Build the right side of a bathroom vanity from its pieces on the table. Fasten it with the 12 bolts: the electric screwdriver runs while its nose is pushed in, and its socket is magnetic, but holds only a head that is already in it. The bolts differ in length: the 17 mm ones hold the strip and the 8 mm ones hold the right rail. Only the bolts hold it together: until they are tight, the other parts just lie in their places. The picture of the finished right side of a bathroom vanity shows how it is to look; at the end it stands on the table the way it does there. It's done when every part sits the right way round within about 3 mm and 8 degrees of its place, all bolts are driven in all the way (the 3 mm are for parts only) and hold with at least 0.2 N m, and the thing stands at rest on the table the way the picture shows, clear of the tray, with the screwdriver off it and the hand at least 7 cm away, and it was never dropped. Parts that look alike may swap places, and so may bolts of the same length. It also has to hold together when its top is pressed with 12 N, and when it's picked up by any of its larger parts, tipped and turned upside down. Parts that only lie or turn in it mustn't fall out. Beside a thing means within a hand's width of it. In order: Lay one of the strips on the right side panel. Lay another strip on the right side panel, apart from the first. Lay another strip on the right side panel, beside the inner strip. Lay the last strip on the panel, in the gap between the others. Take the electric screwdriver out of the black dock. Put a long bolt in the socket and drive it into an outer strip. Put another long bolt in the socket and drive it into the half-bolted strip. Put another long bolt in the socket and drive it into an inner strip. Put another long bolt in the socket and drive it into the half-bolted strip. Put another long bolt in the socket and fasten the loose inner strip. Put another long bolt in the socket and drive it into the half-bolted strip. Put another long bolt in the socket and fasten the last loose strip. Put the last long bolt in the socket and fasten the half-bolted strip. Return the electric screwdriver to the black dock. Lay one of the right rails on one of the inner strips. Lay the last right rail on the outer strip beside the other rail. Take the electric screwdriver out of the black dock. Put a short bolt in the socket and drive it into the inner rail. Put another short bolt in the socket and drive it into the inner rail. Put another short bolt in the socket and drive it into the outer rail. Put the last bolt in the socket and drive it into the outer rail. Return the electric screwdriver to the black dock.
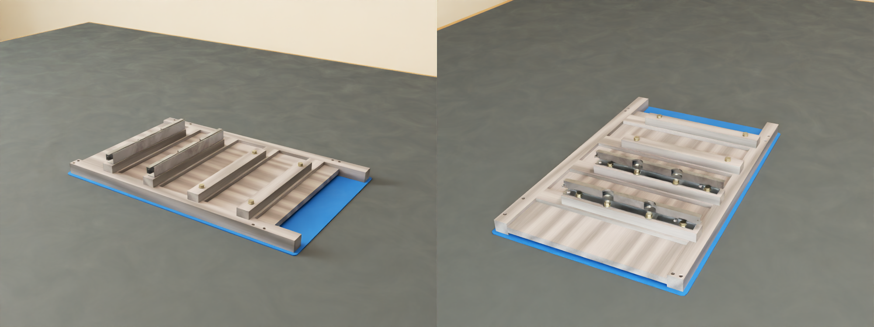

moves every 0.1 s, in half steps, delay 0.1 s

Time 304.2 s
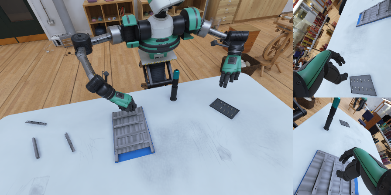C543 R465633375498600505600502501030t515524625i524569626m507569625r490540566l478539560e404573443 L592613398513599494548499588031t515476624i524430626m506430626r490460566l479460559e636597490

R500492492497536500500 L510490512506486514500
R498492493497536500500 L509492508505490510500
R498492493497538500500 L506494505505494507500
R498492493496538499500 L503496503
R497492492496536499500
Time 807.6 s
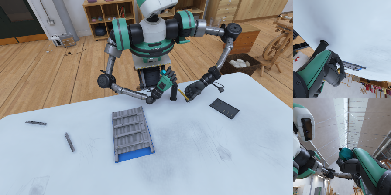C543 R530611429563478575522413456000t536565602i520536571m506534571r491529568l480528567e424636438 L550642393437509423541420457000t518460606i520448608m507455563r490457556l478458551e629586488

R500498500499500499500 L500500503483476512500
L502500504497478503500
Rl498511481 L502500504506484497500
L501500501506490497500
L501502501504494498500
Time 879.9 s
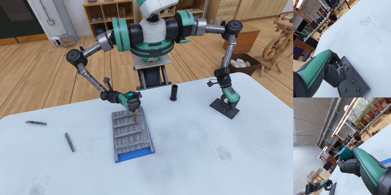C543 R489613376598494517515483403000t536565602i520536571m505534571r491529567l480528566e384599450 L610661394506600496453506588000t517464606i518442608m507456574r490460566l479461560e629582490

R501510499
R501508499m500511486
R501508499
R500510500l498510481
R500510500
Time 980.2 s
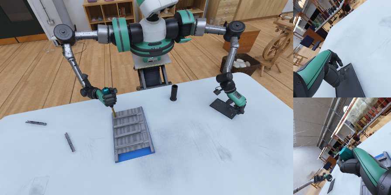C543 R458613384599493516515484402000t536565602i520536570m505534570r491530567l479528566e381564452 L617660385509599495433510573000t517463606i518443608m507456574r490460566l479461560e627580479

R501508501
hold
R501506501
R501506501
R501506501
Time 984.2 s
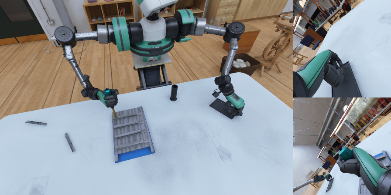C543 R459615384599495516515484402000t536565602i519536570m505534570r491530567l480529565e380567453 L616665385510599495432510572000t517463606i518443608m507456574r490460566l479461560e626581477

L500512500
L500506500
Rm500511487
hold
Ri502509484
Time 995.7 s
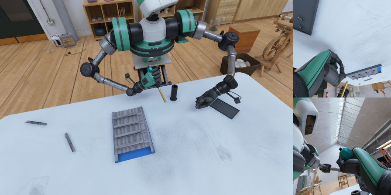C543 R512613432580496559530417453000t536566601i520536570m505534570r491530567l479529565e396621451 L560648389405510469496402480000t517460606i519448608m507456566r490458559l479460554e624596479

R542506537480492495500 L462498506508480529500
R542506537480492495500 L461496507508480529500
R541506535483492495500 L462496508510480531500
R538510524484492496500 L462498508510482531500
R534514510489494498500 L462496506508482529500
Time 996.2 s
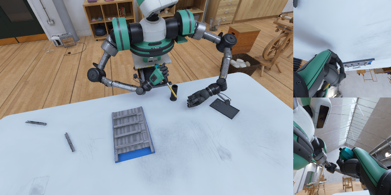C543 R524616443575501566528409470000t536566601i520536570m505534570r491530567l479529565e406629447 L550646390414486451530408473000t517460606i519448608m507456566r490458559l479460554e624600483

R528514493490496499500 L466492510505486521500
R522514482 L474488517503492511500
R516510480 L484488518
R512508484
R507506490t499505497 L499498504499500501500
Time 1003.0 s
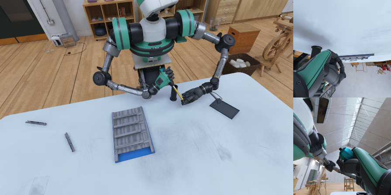C543 R531620439573504568528407476000t536566601i519536570m505534570r491530567l479529565e416633443 L543644393421477443544414473000t518460606i520448608m507456567r490458559l479460554e624602487

Ri502509485 Lt501494497i501505497m500500498r500499498
L500498503503500500500i501506497m500500497r500499497l500499498
L502498507506500503500m500499498
L500500508506500503500m500499498
L500500508504500504500
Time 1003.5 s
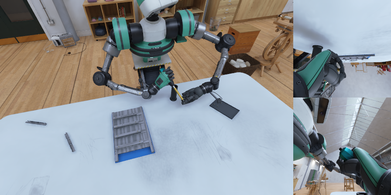C543 R531620439573504568528407476000t536565601i520536570m505534570r491530567l479529565e416633443 L543644393421478442545416471000t518460606i519448608m507455564r490457557l478459552e624602487

L499498507t501493496
L497498506l500499499
L496498504r500499499
R500498500 L496498502
Rt499505497 L496498502
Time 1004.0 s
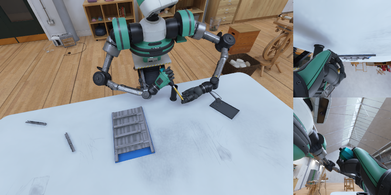C543 R531620439573504568528407476000t536565601i520536570m505534570r491530567l479529565e416633443 L543643395422478442546417470000t518460606i519448608m507455563r490457556l478458551e624602488

L496498502
Lt501494496
L496496502
hold
L497498500503500497500t500493496
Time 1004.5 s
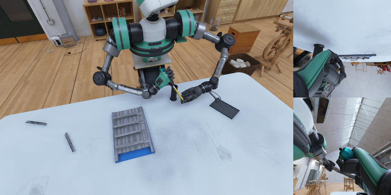C543 R531620439573504568528407475000t536565601i520536570m505534570r491530567l479529565e415633443 L542643395422477442546417470000t518460606i519448608m507455563r490457556l478458551e624602488

L497498500508496491500
L499498501515494484500
L500496503518494481500
L500496503518496481500
L500494503518504478500
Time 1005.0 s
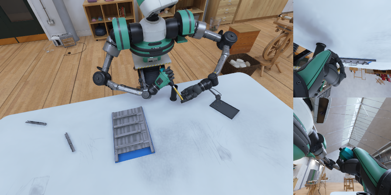C543 R531620439574504568528407475000t536565601i520536570m505534570r491530567l479529565e415633443 L542643394422490438539415464000t518460606i519448608m507455563r490457556l478458551e626598487

Rt498505497 L501496501519512474500
L500496500520516472500e497474459
L500498500520516472500
L499498499520516472500
L499498499520518472500
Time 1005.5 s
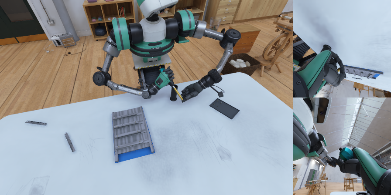C543 R531620439574504568528407475000t536565601i520536570m505534570r491530567l479529565e415633443 L542644395417521448514417446000t518460606i519448608m507455563r490457556l478458551e625592479

L499496499520518472500
Rt497505497 L499496499520516472500
L499496499520516472500
L499496499519518471500
L499496499519518471500
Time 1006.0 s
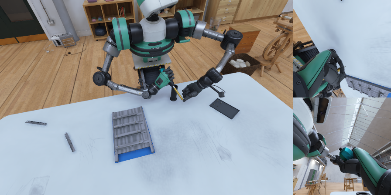C543 R531620439573504568528407475000t536565601i520536570m505534570r491530567l479529565e415633443 L542645396420549466485428432000t518460606i519448608m507455563r490457556l478458551e621588466

Rr498511486 L499496501520518472500
L499496501520518472500
Rt498506497 L497496500519518471500i501505497
L496498499517518472500
L496500499517516472500
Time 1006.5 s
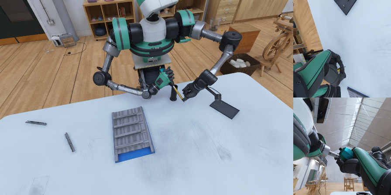C543 R531620439573504568528407475000t536565601i520536570m505534570r491530567l479529565e415633443 L543645396430570487459446426000t518460606i520448608m507455563r490457556l478458551e612584452

L496498499519516471500
L496498499516516471500
L499498499503508476500
L500498500492498482500
Rr499511486 L503498500491494489500
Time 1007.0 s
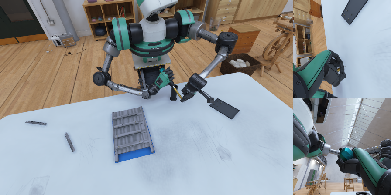C543 R531620439574504568528407475000t536565602i520536570m505534570r491530567l479529565e415633443 L543645396449586504439468427000t517460606i520448608m507455563r490457556l478458551e601581442

L506500500494496495500
hold
hold
Lt502493496
hold
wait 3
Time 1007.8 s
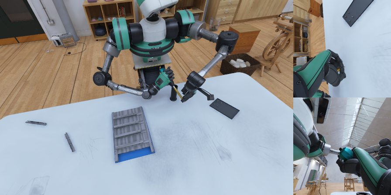C543 R531620439573504568528407476000t536565602i520536570m505534570r491530567l479529565e416633442 L544645396453588499440467427000t517460606i520448608m507455563r490457556l478458551e602580442

hold
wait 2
L500502500t501494496i500505497
Lt501498499i500502499
Lt500501500i500499500
hold
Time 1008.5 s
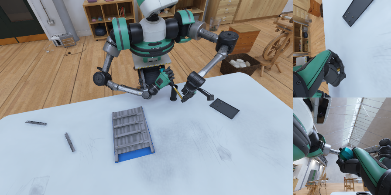C543 R531620439573504568528407475000t536565602i520536570m505534570r491530567l479529565e416633442 L544646396453588499440467427000t517460606i519448608m507455563r490457556l478458551e601580442

L499498501t500502500i500498500
Lt500503500i500497500
Lt500505500i500495500
Lt500503500i500495500m500501504r500502503l500502503
Rm499511487 Li499497500m500501506r500501503l500501503
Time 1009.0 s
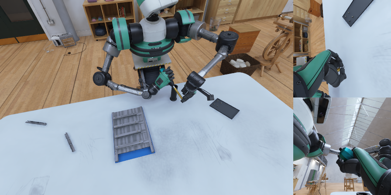C543 R531620439573504568528407475000t536565602i520536570m505534570r491530567l479529565e416633442 L544646396453588499440467427000t518463606i520445608m507455563r490457556l478458551e601580442

Lr500502506l500501503
Lt500501500i499498500m499500506r500501504l501501505
Lt500503500i499497500m499500505l501501503
Lm500500505r500500502l500500503
Lm500500502r500500502l500500502
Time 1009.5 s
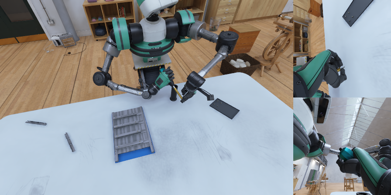C543 R531620439573504568528407476000t536565602i520536570m505534570r491530567l479529565e416633442 L544646396453588499440467427002t517465606i519441608m506456570r490459562l478460556e601580442

Rm500511487 Lm500500502r500500502
Ri501510485 L503496500r500500502
L508490497r500500502
R493492507 L515484492l500501501
R485484516500500500500 L519482491r500501501
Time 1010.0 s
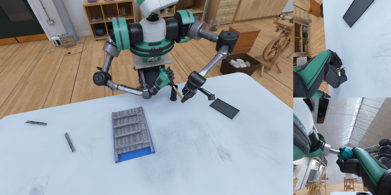C543 R531620439573504568528407476000t536565602i519536570m505534570r491530567l479529565e416633442 L545644396453588499440467427005t517468606i518438608m506456574r490459565l478460558e602580442

R475482507506502503500 L519484491e503486503
R468482490513506507500 L515486492l501500501
R461480466520510511500 L514488494
R453480451526512513500 L514492494
R448478444530514514500 L517492494499498501500
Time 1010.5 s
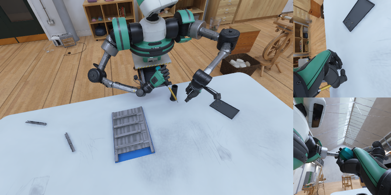C543 R523616436577500564531412463000t536565602i519536570m505534570r491530567l479529565e407629446 L549641393453588499440467427005t517468606i518438608m506456574r490460566l479461560e603577443

R447478445532514516500 L520492496t500499500i500501500
R449476447530514514500 L524494503t500498499i500503499m500500499l500500499
R449476447530514514500 L529496507t501495498i501505498m500500497r500500498l500500497
R448476444532514513500 L536500509t501493497i502507496r500500497
R447476443532514513500 L539500508t501493497i502507497m500500497r500500497
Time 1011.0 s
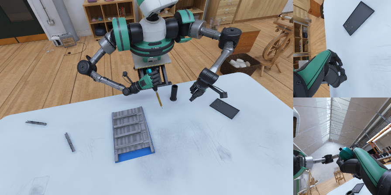C543 R509610421585493553535431436000t536565602i519536570m505534570r491530567l479529565e393617450 L556640393453588498441466427001t518465605i519442607m506456572r490460565l479461558e606577446

R448478444530514514500i502509485 L540500510t501493497i501507497m500500497r500500497l501499497
R450480445532514516500 L540500510i500504499m500500497r500500497
R450480445532514516500 L537500510t500498500i500502500m500500497r500500497
R451480444530514514500 L530500509t499504503i499495503m500500505r500500505l500501504
R451478444530516514500 L520500508m500500503r500500503l499501502
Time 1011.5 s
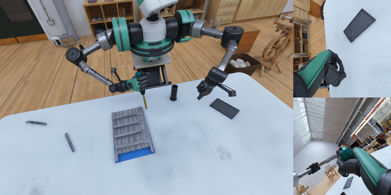C543 R496605406591491539532458415000t536565602i520536570m505534570r491530567l479529565e382598453 L566640396453588498441466427000t519459604i520447605m506456568r490460561l479460555e611576451

R448478444530516514500 L514500505r500500503l500500502
R453490451526512513500 Lm500500502r500500502l500500502
R462506459523510510500 Lm500500502
R476524475514508508500 L500500500
R490534490 Lm500500501
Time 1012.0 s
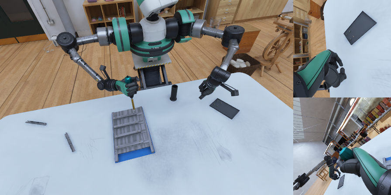C543 R486603394596493528526481405000t536565602i520536570m505534570r491530567l479529565e379575453 L568640396453588498441467427000t518463606i519442607m506457573r490460566l479461559e612576452

R499526499
hold
R500500500t498505497
hold
hold
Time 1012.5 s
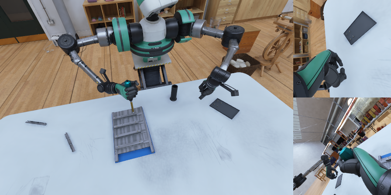C543 R484608392596493526525484404000t536565602i520536570m505534570r491530567l479529565e379578453 L568640396453588498441467427000t518463606i519442607m506457574r490460566l479461559e612577452

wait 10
Rm500511487
hold
hold
hold
hold
hold
hold
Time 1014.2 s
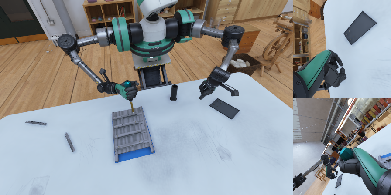C543 R484608392596493526525484404000t536565602i520536570m506534570r491530567l479529565e379578453 L568640396453588498441467427000t518463606i519442607m506457574r490460566l479461559e612577452

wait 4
R501500501
R503504503
R503506503i502509485r498511486
R501506501t498505496
R500504500
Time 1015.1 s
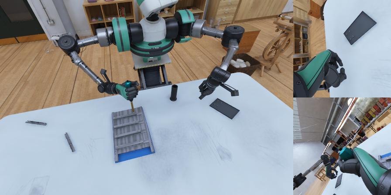C543 R485609392596493526525484404000t536565602i520536570m506534570r491530567l479529565e379580453 L568640396453588498441467427000t518463606i519442607m506457574r490460566l479461559e612577452

R499504501
R500504503
R501504501
R501506501t498505498
R501510501r499511486
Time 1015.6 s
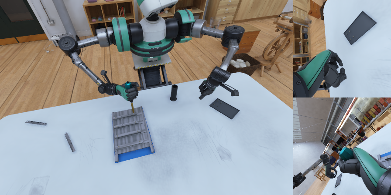C543 R485610393596493526525484404000t536566601i520536570m506534570r491530567l479529565e379581453 L568640396453588498441467427000t518463606i519442607m506457574r490460566l479461559e612577452

R500510500
R500510500501500501500
R500506500
R500498500
R500496500
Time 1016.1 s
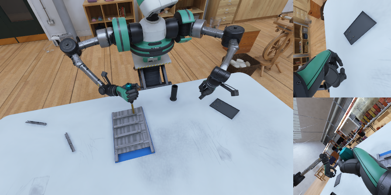C543 R485613393596494526525484405000t536565602i520536570m506534570r491530567l479529565e379584453 L568640396453588498441467427000t518463606i519442607m506457574r490460566l479461559e612576452

hold
hold
hold
hold
hold
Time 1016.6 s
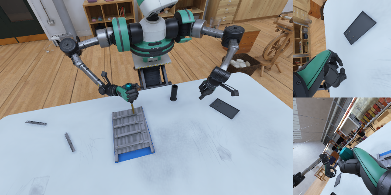C543 R485612392596493526525484404000t536565602i520536570m506534570r491530567l479529565e379583453 L568640396453588498441467427000t518463606i519442607m506457574r490460566l479461559e612577452

hold
hold
hold
hold
hold
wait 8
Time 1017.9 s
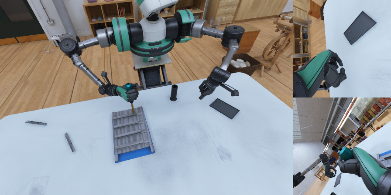C543 R485612392596493526525484404000t536565602i520536570m506534570r491530567l479529565e379583453 L568640396453588498441467427000t518463606i519442607m506457574r490460566l479461559e612577452

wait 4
Rt498506496
hold
hold
hold
Rm499511488
R501500501
R500504500t498506497
R500508500
R500510500
R500508500
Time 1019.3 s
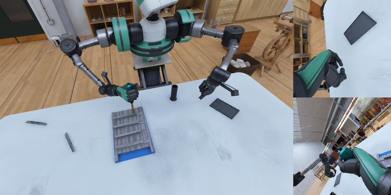C543 R485613393596494526525484405000t536565602i520536570m505535570r491530567l479529565e379584454 L568640396453588498441467427000t518463606i519442607m506457574r490460566l479461559e612576452

R501508501m500511487
hold
R503506500
R503506500
Ri501509485
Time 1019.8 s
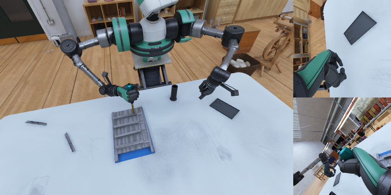C543 R486614393596495526525484405000t536565602i520536570m505535570r491530567l479529565e379585454 L568640396453588498441467427000t518463606i519442607m506457574r490460566l479461559e612577452

hold
hold
hold
hold
R499506501
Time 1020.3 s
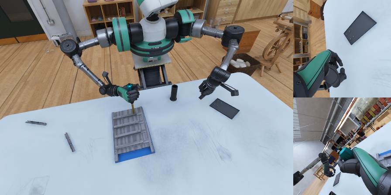C543 R486614393596495526525484405000t536565602i520536570m505534570r491530567l479529565e379585454 L568640396453588498441467427000t518463606i519442607m506457574r490460566l479461559e612577452

R500508500
hold
hold
R499506501
R499508501
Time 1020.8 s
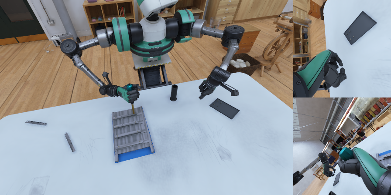C543 R486614393596496526525484405000t536565602i520536570m505534570r491530567l479529565e379585454 L568640396453588498441467427000t518463606i519442607m506457574r490460566l479461559e612577452

hold
hold
R499506499
R499508499
hold
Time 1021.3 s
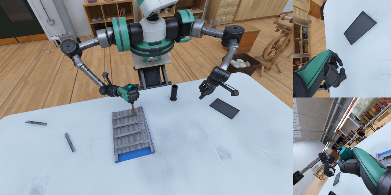C543 R486614393596495526525484405000t536565602i520536570m505535570r491530567l479529565e379586454 L568640396453588498441467427000t518463606i519442607m506457574r490460566l479461559e612577452

L500496500
Ri502509485 L500478500
L499454499
L499428499e500462503
L499416499e499448504
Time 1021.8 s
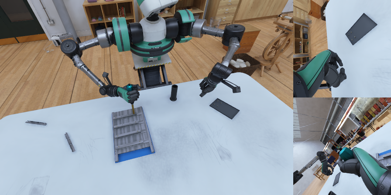C543 R486615393596495526525484405000t536565602i520536570m505534570r491530567l479529565e379586454 L568634396453588498441466427000t518463606i519442607m506457574r490460566l479461559e613575453

R499508501r498511487 L500424500e497448503
L501448499e496460504
L501474499
L500490497499500501500
hold
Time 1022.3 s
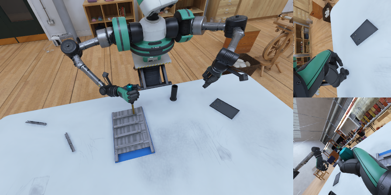C543 R486615393596495526525484405000t536565602i520536570m505535570r491530567l479529565e379586454 L568619396453588498441466427000t518463606i519442607m506457574r490460566l479461559e612564454

R499508499r498511486
hold
R500508500
L499500499501498501500
L491500497499498504500
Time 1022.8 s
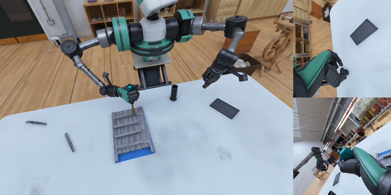C543 R486615393596496526525484405000t536565602i520536570m505535570r491530567l479529565e380586454 L568620396452588497441466427000t518463606i519442607m506457574r490460566l479461559e612564454

R499508499 L481502496497496509500
Rr499511486 L470504494495492514500e504500504
L460504490492488520500
L451500488491486524500
L441494484488484530500e507506510
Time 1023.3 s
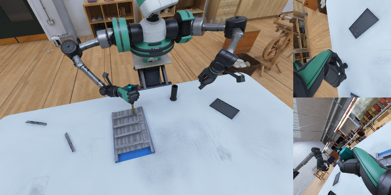C543 R486615393596496526525484405000t536565602i520536570m505535570r491530567l479529565e379586453 L561620395443581490451456425000t518463606i519442607m506457574r490460566l479461559e613565454

L433492484489478536500
R499508501 L424484482490474540500e510510512
L421478479492468544500
L421464473493464548500e513514515
L424452470496460554500
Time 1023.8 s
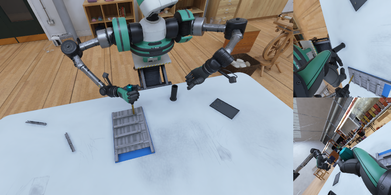C543 R486615393596495526525484405000t536565602i520536570m505535570r491530567l480529565e380587454 L543616390425560471482440422000t518463606i519442607m506457574r490460566l479461559e615568456

L429440467499454557500e515514519
Rm500511486 L438430464502450559500
R500508500 L450424459508446562500e515516522
L466420455514442565500
L485418451518440566500
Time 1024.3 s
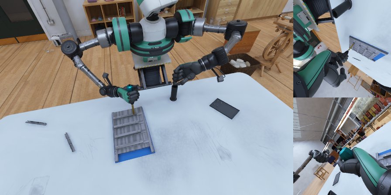C543 R486616393596496527526484405000t536565602i520536570m506534570r491530567l480529565e380587454 L525597378426519435550451429000t518463606i519442607m506457574r490460566l479461560e618572460

L504424449524438566500e516520523
R499510499 L525432447529436565500
L542446449535436565500
Rt497505496 L558458453538436565500
R499508501 L568478459541436562500
